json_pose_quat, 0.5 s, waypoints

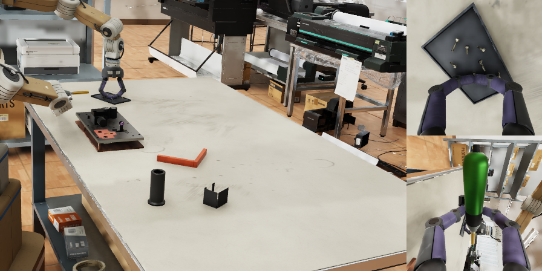R 304 113 850, -29 95 -15, -8 13 99, 27, tips 0 -23 146, 0 21 146. L 481 405 762, -1 0 -100, 95 32 -1, 0, tips 0 7 130, 0 -7 130. Base. Camera 765 -1979 1457, 5 94 -33, 100 -2 8
{"right": {"position": [0.304, 0.113, 0.850], "rotation": [0.084, 0.124, -0.748, -0.647], "gripper": 0.027, "thumb": [0.000, -0.023, 0.146], "index": [0.000, 0.021, 0.146]}, "left": {"position": [0.481, 0.405, 0.762], "rotation": [0.003, -0.581, -0.814, 0.002], "gripper": 0.000, "thumb": [0.000, 0.007, 0.130], "index": [0.000, -0.007, 0.130]}, "base": [0.000, 0.000, 0.000]}

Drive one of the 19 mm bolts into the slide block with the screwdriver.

{"right": {"position": [0.304, 0.113, 0.851], "gripper": 0.012, "thumb": [0.000, 0.006, 0.132], "index": [0.000, -0.017, 0.125]}, "left": {"position": [0.482, 0.404, 0.762], "rotation": [0.004, -0.581, -0.814, 0.001], "thumb": [0.000, 0.004, 0.128], "index": [0.000, -0.001, 0.127]}}
